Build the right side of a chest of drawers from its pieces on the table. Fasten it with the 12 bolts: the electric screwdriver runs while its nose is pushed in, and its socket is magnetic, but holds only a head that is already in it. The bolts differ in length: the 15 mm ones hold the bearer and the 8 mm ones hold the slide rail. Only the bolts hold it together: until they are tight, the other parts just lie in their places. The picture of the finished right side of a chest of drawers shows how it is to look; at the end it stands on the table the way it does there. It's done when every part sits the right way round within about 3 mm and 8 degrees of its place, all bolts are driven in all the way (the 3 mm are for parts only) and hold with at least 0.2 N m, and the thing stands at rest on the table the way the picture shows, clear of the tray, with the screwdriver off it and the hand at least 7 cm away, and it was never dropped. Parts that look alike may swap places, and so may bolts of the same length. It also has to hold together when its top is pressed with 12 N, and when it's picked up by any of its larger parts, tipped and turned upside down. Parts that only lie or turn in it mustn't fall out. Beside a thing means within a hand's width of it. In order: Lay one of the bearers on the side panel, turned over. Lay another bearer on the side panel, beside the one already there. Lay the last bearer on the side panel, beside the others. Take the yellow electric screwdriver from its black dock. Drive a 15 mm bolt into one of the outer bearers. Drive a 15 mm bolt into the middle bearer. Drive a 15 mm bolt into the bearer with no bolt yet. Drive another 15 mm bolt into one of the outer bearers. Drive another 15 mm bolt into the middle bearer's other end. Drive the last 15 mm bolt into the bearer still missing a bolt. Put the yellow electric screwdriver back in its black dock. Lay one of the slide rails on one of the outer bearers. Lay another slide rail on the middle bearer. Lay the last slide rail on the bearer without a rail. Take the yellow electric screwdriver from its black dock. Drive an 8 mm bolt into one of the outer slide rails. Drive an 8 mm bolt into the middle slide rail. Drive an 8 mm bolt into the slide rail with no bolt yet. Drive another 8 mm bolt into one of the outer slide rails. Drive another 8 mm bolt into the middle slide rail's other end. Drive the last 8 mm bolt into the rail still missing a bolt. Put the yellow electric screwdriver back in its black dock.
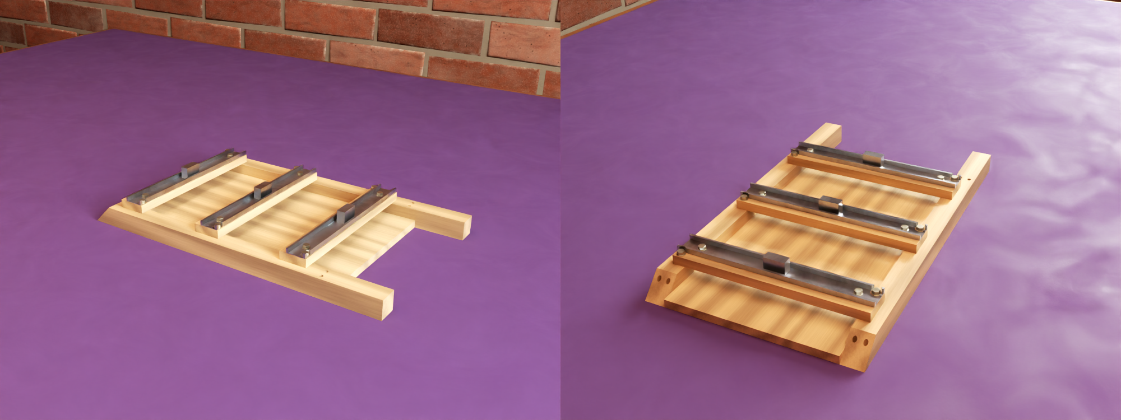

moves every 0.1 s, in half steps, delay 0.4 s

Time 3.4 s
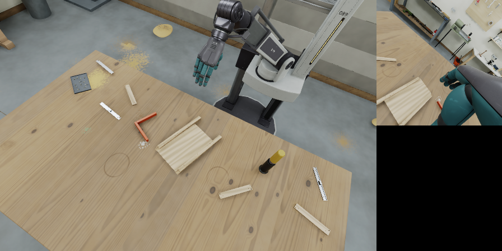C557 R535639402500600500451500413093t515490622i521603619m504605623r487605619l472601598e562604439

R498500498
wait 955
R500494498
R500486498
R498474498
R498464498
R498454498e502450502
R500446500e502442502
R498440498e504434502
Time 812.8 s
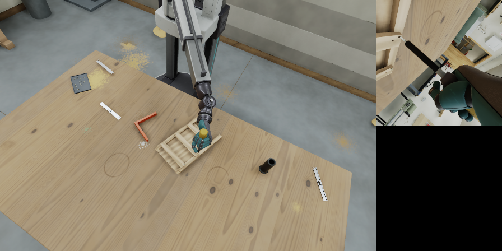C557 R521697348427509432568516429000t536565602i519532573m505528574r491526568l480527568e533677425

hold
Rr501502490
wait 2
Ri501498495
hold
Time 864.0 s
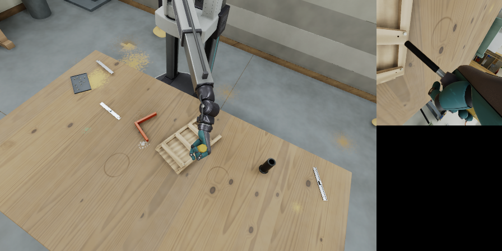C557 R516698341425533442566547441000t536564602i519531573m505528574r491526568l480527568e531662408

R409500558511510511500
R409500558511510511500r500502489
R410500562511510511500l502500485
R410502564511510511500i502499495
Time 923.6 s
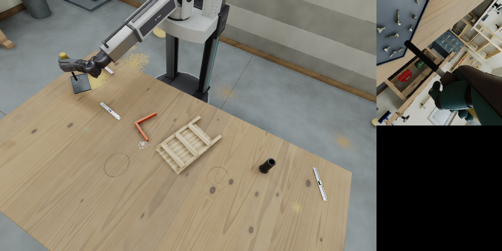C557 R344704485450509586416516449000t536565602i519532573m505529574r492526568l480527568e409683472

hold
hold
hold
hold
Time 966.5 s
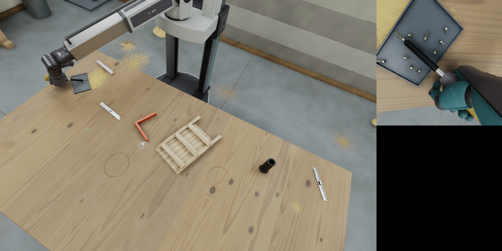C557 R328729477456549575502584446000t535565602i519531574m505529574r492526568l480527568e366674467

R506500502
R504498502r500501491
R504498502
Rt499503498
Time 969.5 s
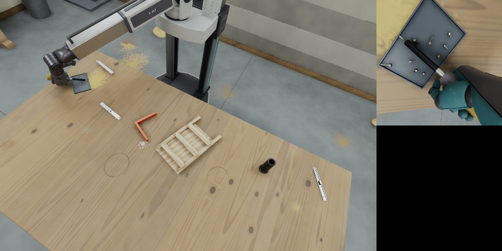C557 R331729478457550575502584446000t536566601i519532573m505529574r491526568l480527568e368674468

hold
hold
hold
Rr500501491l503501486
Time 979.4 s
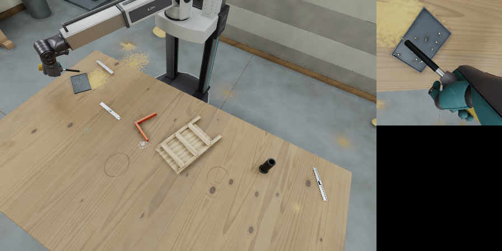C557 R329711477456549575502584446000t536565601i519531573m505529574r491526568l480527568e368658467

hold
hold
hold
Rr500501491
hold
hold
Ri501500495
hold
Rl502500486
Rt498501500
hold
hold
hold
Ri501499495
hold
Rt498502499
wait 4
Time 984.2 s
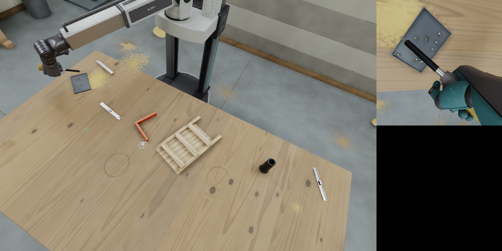C557 R329711477456549575502584446000t536566601i519531574m505529574r491526568l480528568e368658467

hold
hold
hold
Ri500499494r500501491
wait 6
Ri501499494l502500485
hold
hold
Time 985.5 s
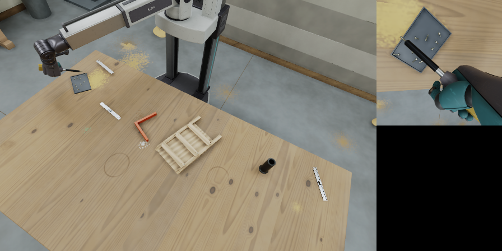C557 R329711477456549575502584446000t536565602i519531573m505529574r492526568l480528568e368658467

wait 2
R512496493498498500500
R535496480494496502500
R560494468490494507500
R582490461488490509500i502499494
R594486456488488509500
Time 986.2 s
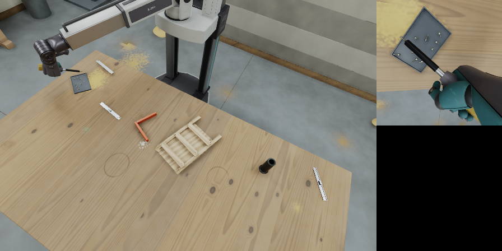C557 R330710477456549575502584446000t536565602i519531573m505529574r492526568l480527568e368658467

R601486452488488509500l503501485
R603488450487490509500
R603488450487490509500
R599486450486488507500
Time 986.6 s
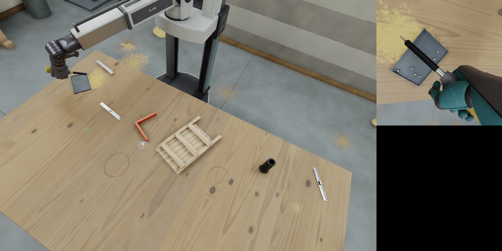C557 R346709469448551568501580440000t536565602i519531574m505529574r492526568l480527568e387656466

R593486448486488507500
R591486448487488509500
R593488448487488509500
R597490450487488509500t498501498
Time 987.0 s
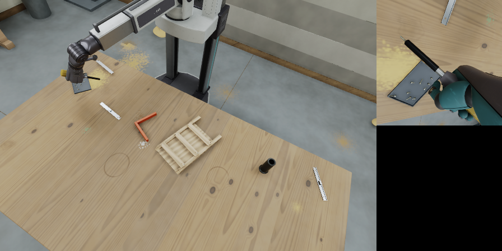C557 R367706458439553559501574433000t536565602i519531574m505529574r492526568l480528568e411654464

R595488454487488509500i501499494
R597486454487488509500
R595488452487488509500t499502500
R597492450486488507500
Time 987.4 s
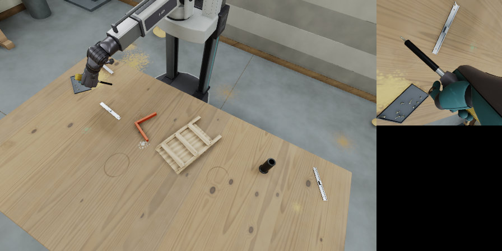C557 R387704447430553548502568427000t536565601i519531574m505529574r492526568l480528568e432653462

R599494452486488507500
R597492452487488509500r501501491
R597492452487488509500
R595494450487488509500
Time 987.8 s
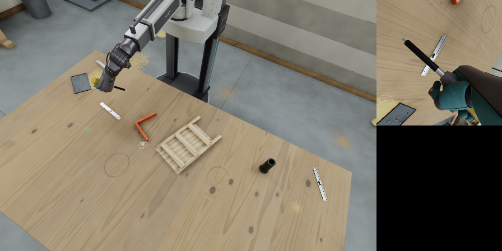C557 R407701436422552536504561421000t536565601i519531573m505529574r492526568l480528568e453652461

R589496451487488509500i500499495
R589496451487488509500r500501491l502500486
R591492452486488507500
R595492452486488507500r499501491
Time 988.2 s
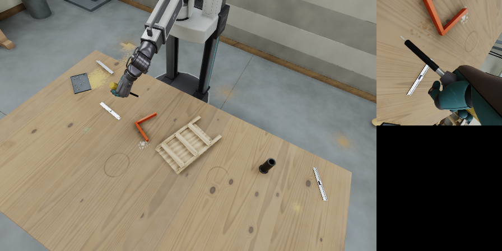C557 R428700426416548524506554416000t536565601i519531573m505529574r492526568l480528568e472654459

R593494452487488509500
R591494452488488509500
R589490455488488509500
R591488454487486509500
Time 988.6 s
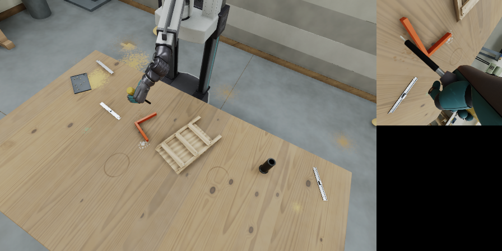C557 R448698415411544512510546412000t536565601i519531573m505529574r492526568l480527568e490656456

R589488451487486509500
R589488449487488509500i501499495
R589490451487488509500
R591492452488488509500
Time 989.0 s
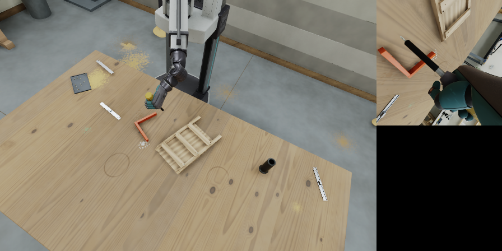C557 R467696405407538501515539409000t536565601i519531573m505529574r492526568l480527568e507658453

R593490454488488509500
R595488454487486509500
R595490454487486509500
R597490454488488509500
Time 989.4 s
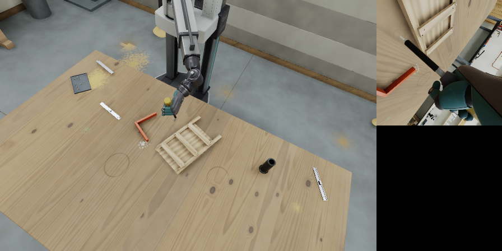C557 R487694394405530490520531407000t536565601i519531573m505529574r492526568l480527568e523661447

R597486452488488509500
R595486450486486507500
R585490453486488507500
R574498458488490507500
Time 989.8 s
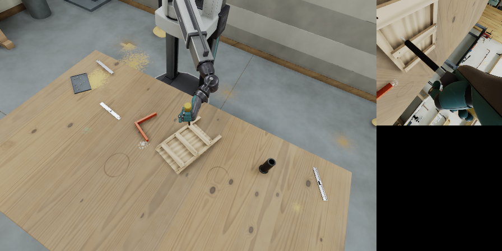C557 R508692384405521479526525407000t536565601i519531573m505529574r492526568l480527568e540665442

R560508464492490506500
R542518473494492504500l503501485
R525526482496494502500
R511524489
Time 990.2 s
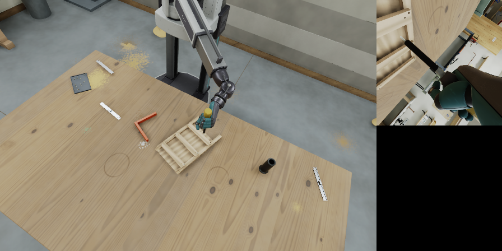C557 R527690374406513470532518407000t536565601i519531573m505529574r492526568l480527568e555668436

R502512496t498503500
hold
Rt498503499r500501491
hold
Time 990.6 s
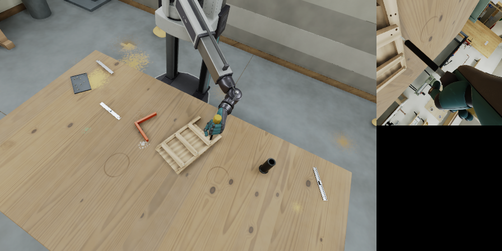C557 R534694369407509466536516408000t536565601i519531573m505529574r492526568l480528568e560675433

Rl502500486
hold
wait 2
Rt498503498
hold
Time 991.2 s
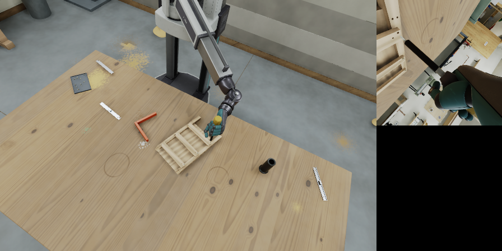C557 R534695369407509465536516408000t536566602i519531573m505529574r492526568l480527568e560675433

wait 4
R498498500502500498500
hold
hold
Rt498502499
hold
hold
hold
Ri502499495
hold
hold
Ri501499495
hold
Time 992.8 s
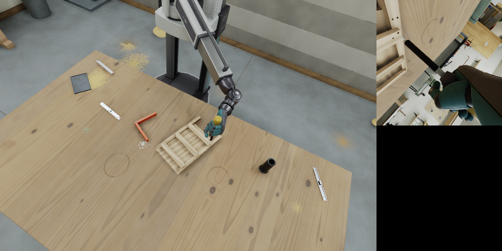C557 R534695369407510465536516408000t536565602i519531574m505529574r492526568l480527568e560675433

hold
hold
hold
Rl503501485
hold
hold
Rt498502498
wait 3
Ri500499495
Rt498502500
Rl502500486
hold
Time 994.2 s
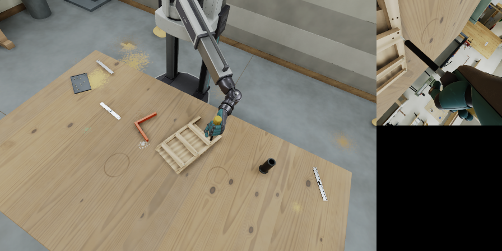C557 R534695369407510465536516408000t536566601i519531574m505529574r492526568l480528568e560675433

hold
hold
hold
hold
Ri501499495
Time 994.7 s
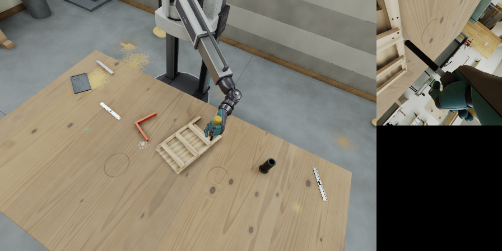C557 R534695369407510465536516408000t536565602i519532574m505529574r492526568l480527568e560675433

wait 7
Ri502499495
hold
hold
Rr500500492
hold
hold
hold
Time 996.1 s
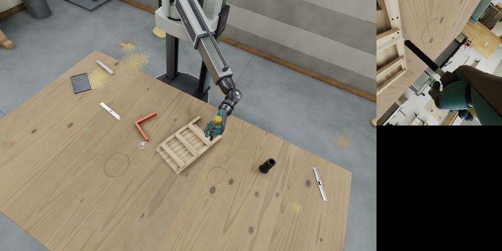C557 R534695369407510465536516408000t536565602i519531574m505529574r492526568l480527568e560675433

Rt499503498
Ri501499494
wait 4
Rt498502499
Ri500499495
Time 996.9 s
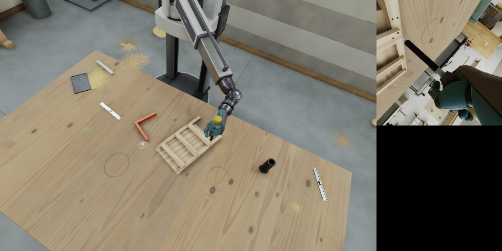C557 R534695369407510465536516408000t536565601i519531573m505529574r492526568l480527568e560675433

Rr499501492
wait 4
Rr500501492
Rt498502499
hold
hold
Rl503501485
hold
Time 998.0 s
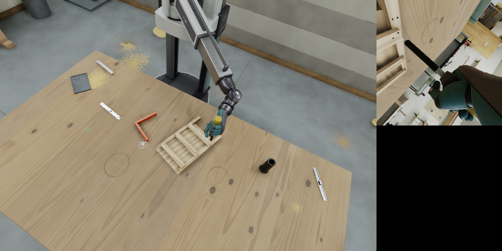C557 R534695369407510465536516408000t536565601i519531574m505529574r491526568l480527568e560675433

hold
hold
hold
Ri501499495
hold
hold
Rl502501486
Rr500501491
hold
Rt498502500
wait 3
Ri502499494
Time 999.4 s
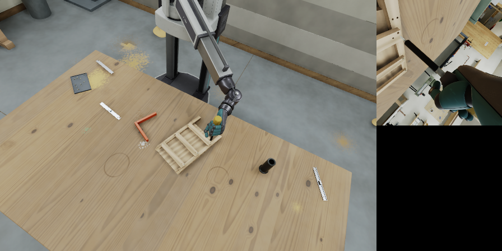C557 R534695369407510465536516408000t536565602i519531574m505529574r492526568l480528568e560675433

Rt498503498
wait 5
Rr500502492
Ri501499494l502500486
hold
hold
hold
hold
Rr500501491
hold
hold
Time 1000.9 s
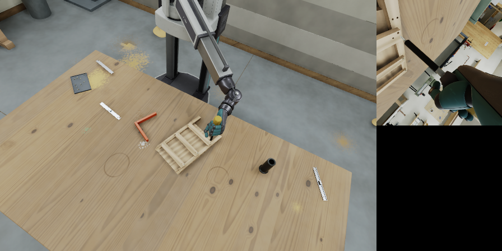C557 R534695369407510465536516408000t536565602i519531574m505529574r492526568l480527568e560675433

Rt499503498
hold
hold
Ri500499495
hold
Rl503501485
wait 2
Rr500500491
Rt498502499
hold
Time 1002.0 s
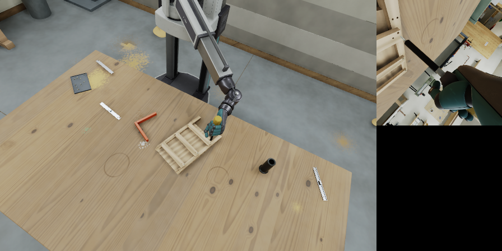C557 R534695369407510465536516408000t536566601i519531573m505529574r492526568l480528568e560675433

hold
hold
Rl502500486
Ri501499495
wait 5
R498500498
Rt498502499
R500502498r499501492
R500502498
R500502498
R500502500i502499495
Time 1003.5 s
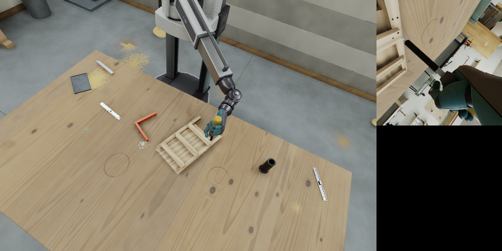C557 R534695369407510465536516408000t536565601i519531574m505529574r492526568l480527568e560675433

R498502500
R498502500
hold
hold
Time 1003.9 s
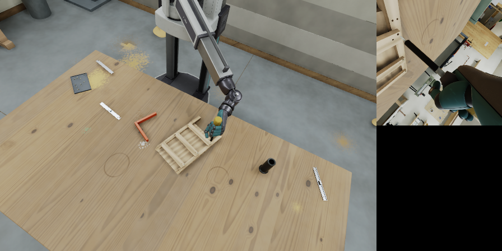C557 R535696369407510465536516408000t536565602i519531574m505529574r491526568l480527568e561675433

Rr500501491
Ri501499494
hold
hold
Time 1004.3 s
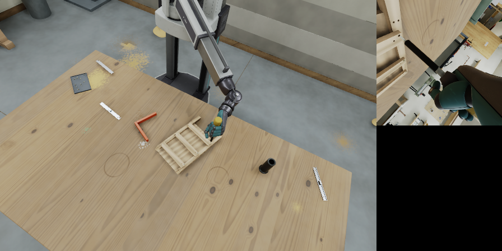C557 R535696369407510465536516408000t536565602i519531574m505529574r491526568l480527568e561676433

hold
hold
hold
hold
Rr500501492
Ri500499494
hold
Rl503501485
hold
hold
hold
Ri501499495
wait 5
Rl502500486
Rt498501500
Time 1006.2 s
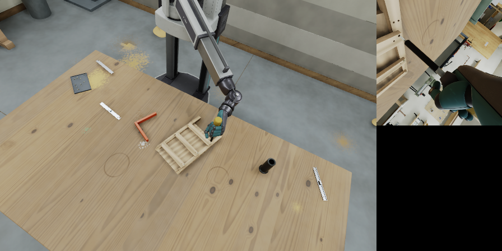C557 R535696369407510465536516408000t536565602i519531573m505529574r492526568l480527568e561676433

hold
hold
Ri502499495
hold
Rt499502499
hold
hold
hold
Rt498503498
Ri501499495
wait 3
Ri500499495
hold
hold
Rl503501486
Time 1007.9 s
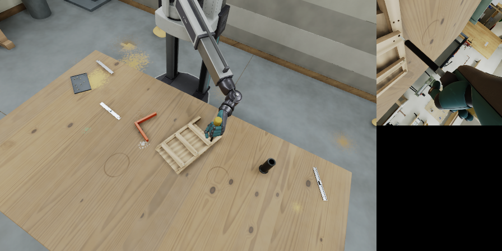C557 R535696369407510465536516408000t536565601i519531574m505529574r492526568l480527568e561676433

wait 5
Rl502500486
hold
hold
Rt498503499
hold
hold
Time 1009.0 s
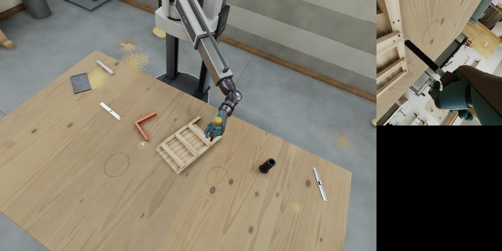C557 R535696369407510465536516408000t536565601i519531574m505529574r492526568l480527568e561676433

Ri501499495
hold
hold
Rr500501491
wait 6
Rt498502499
Ri502499494
hold
hold
hold
hold
hold
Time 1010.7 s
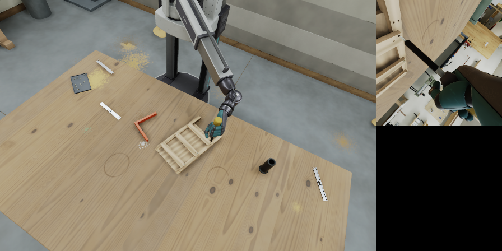C557 R535696369407510465536516408000t536565602i519531574m505529574r492526568l480527568e561676433

hold
hold
Ri501499494
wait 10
Ri500499494
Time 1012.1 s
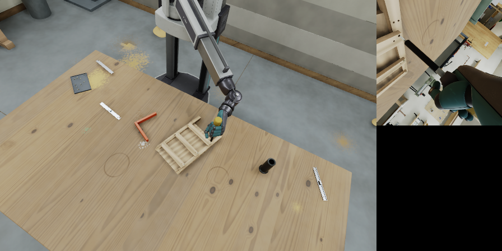C557 R535696369407510465536516408000t536565602i519531574m505529574r492526568l480527568e561676433

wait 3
Rl503501486
hold
hold
Ri501499495
hold
hold
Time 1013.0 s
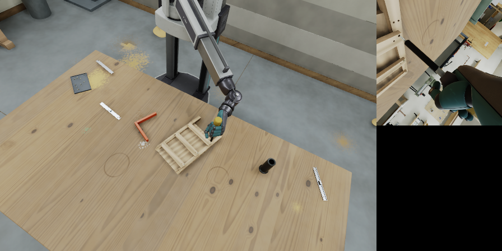C557 R535696369407510465536516408000t536565602i519531573m505529574r492526568l480528568e561676433

Rt499502498
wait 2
Ri502499495
hold
Rl502500486
Rt499502500
hold
Ri501500495
hold
R496500498
R496502498
R496504500i500499495
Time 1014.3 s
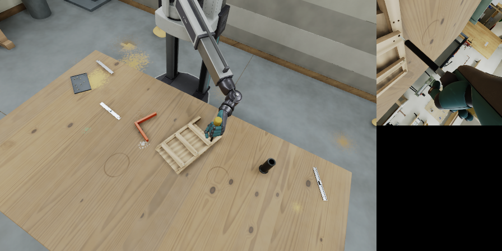C557 R535696369407510465536516408000t537565602i520532574m505529574r492526568l480527568e561676433

R498504500t498502499
R498504500r499501492
R498504498
R498504500t498502499
R500504500
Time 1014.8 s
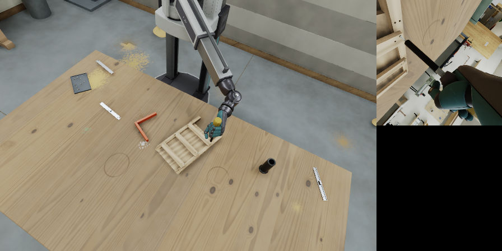C557 R534697369407510465536516408000t537565602i519532573m505529574r492526568l480527568e561677433

R500504500
R500504500
R498504500t498502499
R498502500
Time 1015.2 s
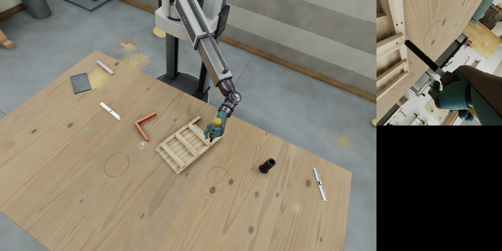C557 R535698369407510465536516408000t536565602i519532574m505529574r491526568l480527568e561678433

R498498500r500501491
hold
hold
hold
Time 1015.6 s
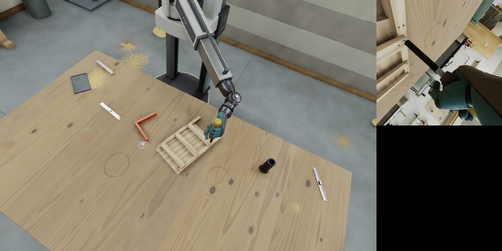C557 R535699369407510465536516408000t536565602i519532574m505529574r491526568l480527568e561678433

hold
hold
hold
hold
hold
Rr501501492
hold
Ri501498494
hold
hold
Rt498503498r500501491
hold
Rr499501491
Rl503501486
hold
hold
hold
hold
Rt498502499
Ri502499495
hold
hold
Rl502500486
hold
hold
hold
Ri501499494
hold
Rr500501491
hold
hold
hold
hold
hold
hold
Ri500500494
hold
hold
hold
hold
Ri501499495l503501486
hold
hold
hold
hold
hold
hold
Ri502499495l502500486
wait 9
Ri501499495
Rt499502499
hold
hold
hold
Rr501501491
hold
hold
Rl503501486
Ri500499494r500501491
hold
hold
Rr499501491
hold
Rl502500486
Rt498503499
hold
Ri501499495
hold
hold
hold
Rt498502499
hold
hold
hold
hold
hold
hold
hold
Rr500501491
R496498498
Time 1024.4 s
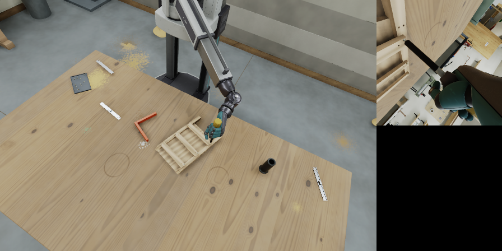C557 R535699369407510465536516408000t536565602i519531573m505529574r491526568l480527568e561678433

R494498498
Ri502499495
hold
hold
hold
hold
hold
Ri501499495
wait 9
Ri500499495
hold
hold
hold
hold
hold
hold
hold
Ri501499495
hold
hold
hold
hold
hold
hold
Ri502499495
hold
hold
hold
hold
hold
Rt498502498
Ri501499494
hold
hold
hold
Rt498501500
hold
hold
hold
hold
Rl503501486
Rt499502500i500499494
hold
hold
hold
Rl502501486
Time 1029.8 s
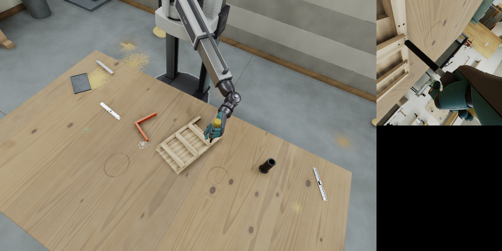C557 R534699369407510465536516408000t536565602i519531574m505529574r492526568l480528568e561678433

hold
Ri501499495
Rt498502498r501501491
hold
hold
Rt498502499
Rr500501491
hold
Rl502500486
Rr499501491
hold
hold
hold
hold
hold
Rt499502500
hold
hold
hold
hold
Ri502499495
Rt498503498
hold
Ri501499495
Rr500501491
hold
hold
Rl503501486
hold
hold
hold
hold
hold
R498500500i500499495
Rl502500486
hold
R498498500
hold
hold
hold
hold
Ri501499495
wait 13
Ri502499495
hold
hold
hold
hold
hold
Ri501499495
hold
hold
hold
hold
hold
hold
Ri500499494
hold
hold
hold
Rt498502499
hold
hold
hold
hold
hold
hold
Ri501500495
hold
hold
hold
Rl503501485
Ri502499495
hold
hold
hold
hold
hold
hold
Ri501499495
hold
Rl502500486
hold
hold
hold
hold
Ri500499494
hold
hold
hold
hold
hold
hold
hold
Ri501498495
hold
hold
hold
hold
hold
hold
Ri502499494
hold
hold
hold
hold
hold
hold
hold
R498500500i501500494
R498504500l503501486
R498506500
R498510500
hold
Rl502501486
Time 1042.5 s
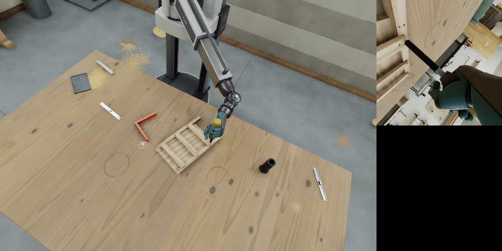C557 R535699369407510465536516408000t536565602i519532573m505529574r492526568l480527568e561679433

R498506498
hold
hold
R498506500
